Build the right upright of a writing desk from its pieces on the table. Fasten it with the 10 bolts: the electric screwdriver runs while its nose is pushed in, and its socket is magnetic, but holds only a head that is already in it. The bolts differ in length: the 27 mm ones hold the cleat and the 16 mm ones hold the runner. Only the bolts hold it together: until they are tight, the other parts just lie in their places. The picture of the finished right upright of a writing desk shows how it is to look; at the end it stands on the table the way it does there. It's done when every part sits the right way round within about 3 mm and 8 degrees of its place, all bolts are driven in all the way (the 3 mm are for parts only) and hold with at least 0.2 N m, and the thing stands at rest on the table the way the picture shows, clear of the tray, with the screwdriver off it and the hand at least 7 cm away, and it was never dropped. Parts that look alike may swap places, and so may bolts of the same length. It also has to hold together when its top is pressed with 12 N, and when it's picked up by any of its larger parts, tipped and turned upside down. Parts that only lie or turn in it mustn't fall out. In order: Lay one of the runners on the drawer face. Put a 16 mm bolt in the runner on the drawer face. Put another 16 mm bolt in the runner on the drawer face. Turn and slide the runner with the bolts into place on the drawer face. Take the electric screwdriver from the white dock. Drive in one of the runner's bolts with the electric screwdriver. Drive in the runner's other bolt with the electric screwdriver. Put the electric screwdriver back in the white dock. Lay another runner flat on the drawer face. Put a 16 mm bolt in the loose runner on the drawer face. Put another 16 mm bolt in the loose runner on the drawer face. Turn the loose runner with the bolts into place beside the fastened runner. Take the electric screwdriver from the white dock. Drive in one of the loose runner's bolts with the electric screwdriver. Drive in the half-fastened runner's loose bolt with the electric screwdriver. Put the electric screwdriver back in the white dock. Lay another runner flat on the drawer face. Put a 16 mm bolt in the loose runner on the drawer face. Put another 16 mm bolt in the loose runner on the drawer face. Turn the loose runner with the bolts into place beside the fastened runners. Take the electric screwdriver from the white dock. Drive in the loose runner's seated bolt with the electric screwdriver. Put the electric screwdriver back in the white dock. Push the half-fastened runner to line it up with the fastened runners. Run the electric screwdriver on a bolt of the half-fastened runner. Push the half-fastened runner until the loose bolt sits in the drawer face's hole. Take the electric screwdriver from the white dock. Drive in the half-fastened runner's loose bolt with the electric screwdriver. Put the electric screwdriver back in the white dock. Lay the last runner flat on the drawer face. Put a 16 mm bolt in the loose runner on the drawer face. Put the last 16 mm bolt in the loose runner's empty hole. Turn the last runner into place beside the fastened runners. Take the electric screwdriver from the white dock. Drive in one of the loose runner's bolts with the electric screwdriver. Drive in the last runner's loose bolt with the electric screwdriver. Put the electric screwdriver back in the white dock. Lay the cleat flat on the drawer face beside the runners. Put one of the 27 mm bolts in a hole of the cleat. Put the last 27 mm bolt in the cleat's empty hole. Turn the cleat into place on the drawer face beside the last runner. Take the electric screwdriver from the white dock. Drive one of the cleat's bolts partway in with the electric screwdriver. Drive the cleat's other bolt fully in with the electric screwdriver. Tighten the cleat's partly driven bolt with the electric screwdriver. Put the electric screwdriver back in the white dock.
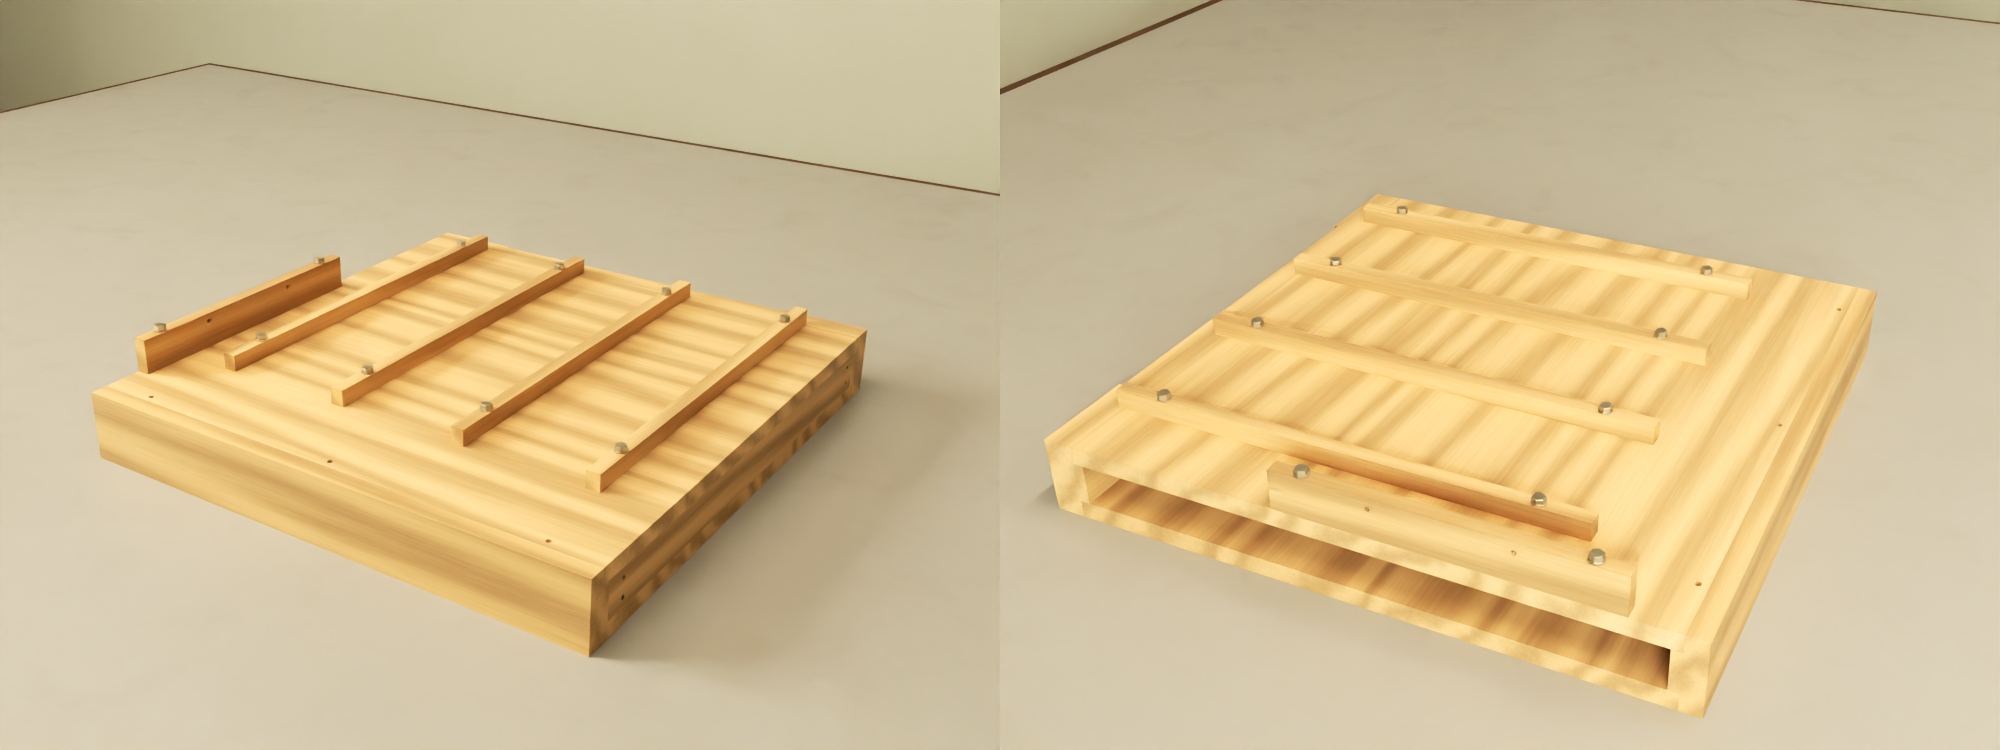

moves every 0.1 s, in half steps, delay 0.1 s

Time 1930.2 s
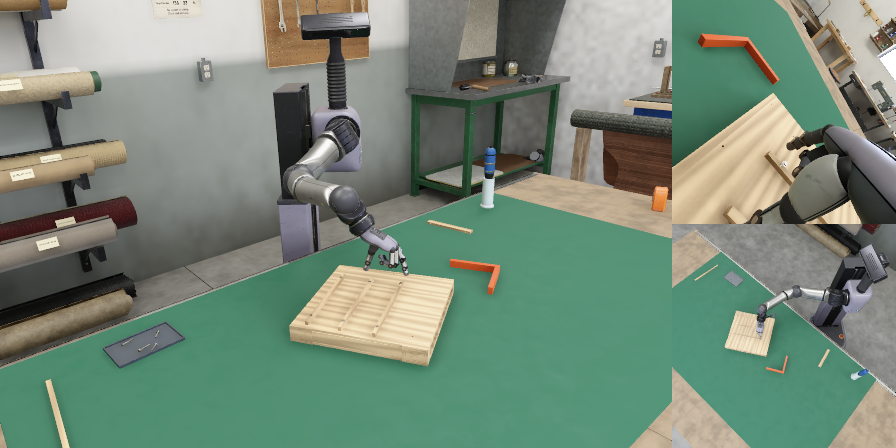C522 R526645538500600500594500465061t513490603i513589603m505537563r491534556e471607610

E529503
E558506
E590508
E618511
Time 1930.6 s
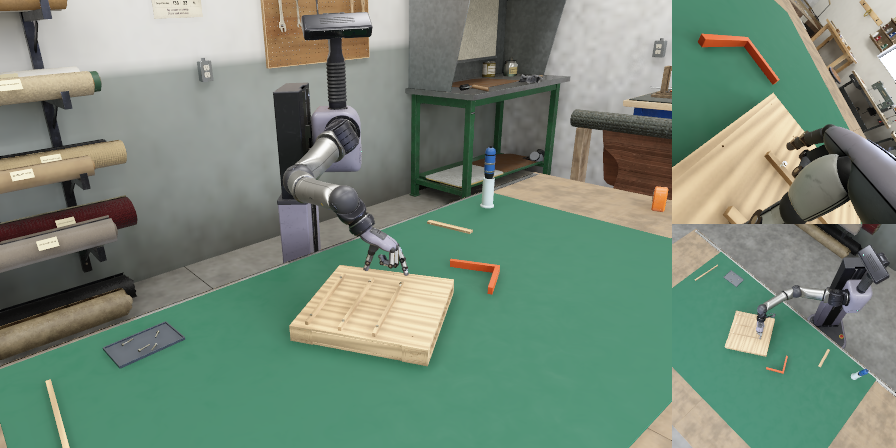C522 R526645538500600500594500465061t513490603i513589603m505537563r491534556e471607610

E640513
E654514
E660515
E657515
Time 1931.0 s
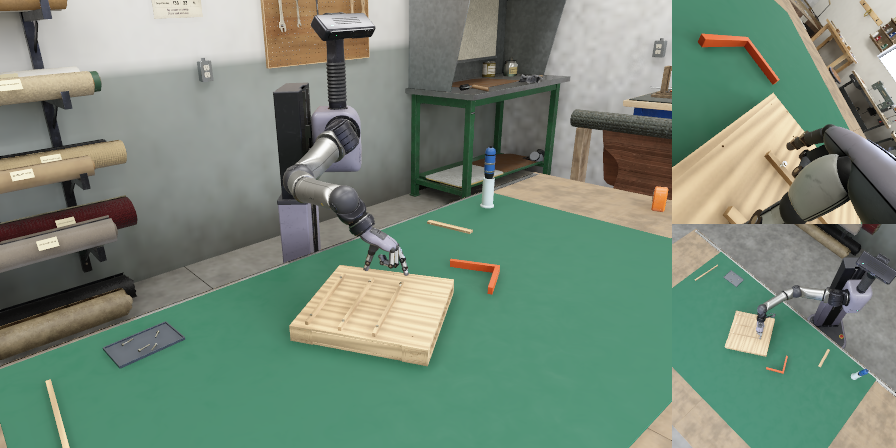C522 R526645538500600500594500465061t513490603i513589603m505537563r491534556e471607610

E645513
E624511
E597509
E564506
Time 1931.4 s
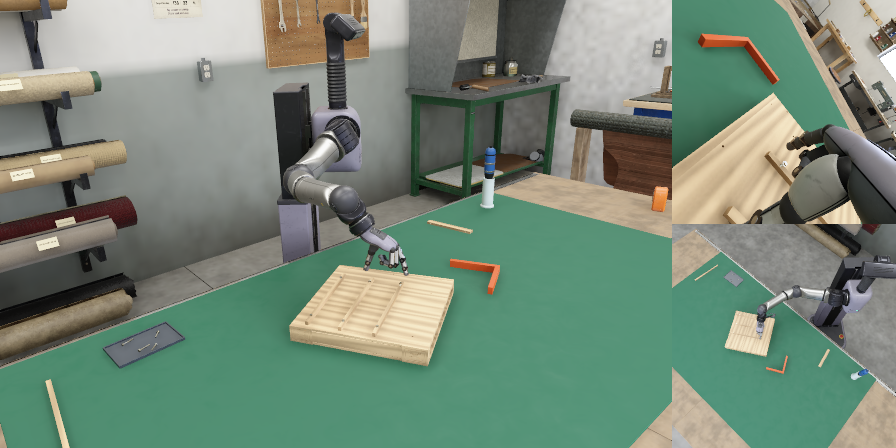C522 R526645538500600500594500465061t513490603i513589603m505537563r491534556e471607610

hold
hold
hold
hold
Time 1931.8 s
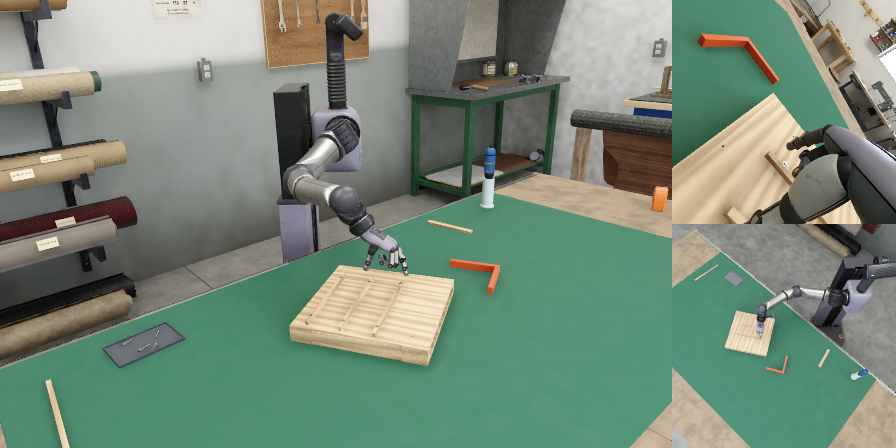C522 R526645538500600500594500465061t513490603i513589603m505537563r491534556e471607610

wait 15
R500496502
R500472502
R500442502
R500406504
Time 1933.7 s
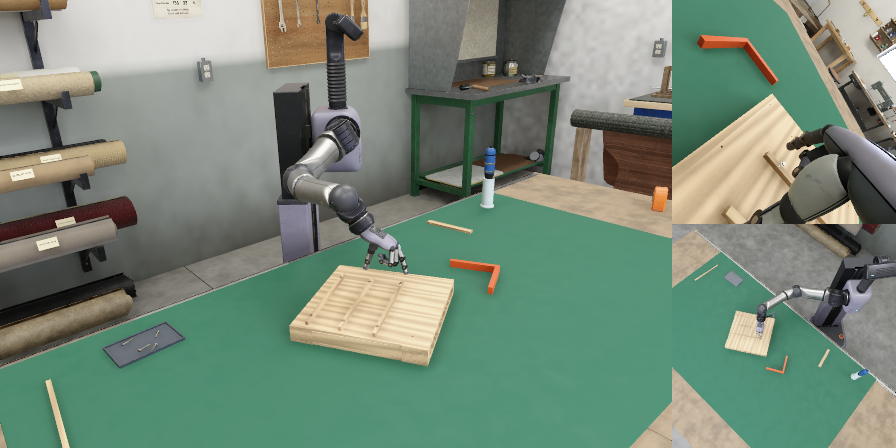C522 R526643538500600500593500464061t513490603i513589603m505537563r491534556e471607610

R500380504
R500364504
R502358506
R511366516508498498500
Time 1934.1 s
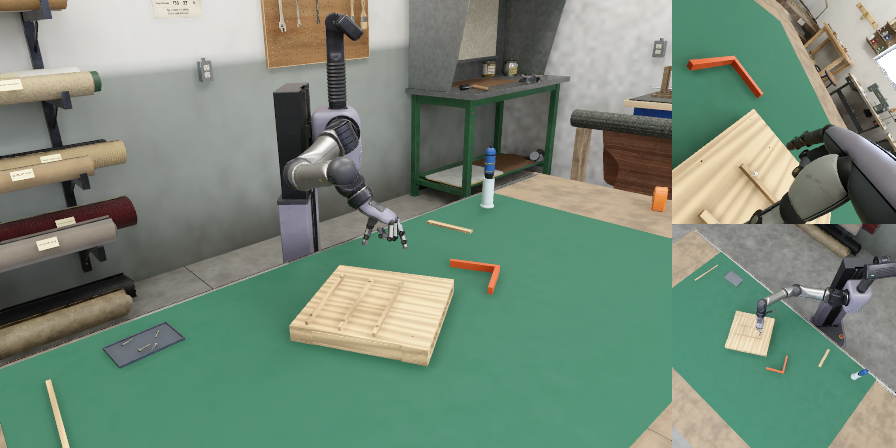C522 R525625538500600500594500465061t513490603i513589603m505537563r491534556e472602609

R527378533518494497500
R546408559534488493500
R563440582546482489500
R575464598556478486500
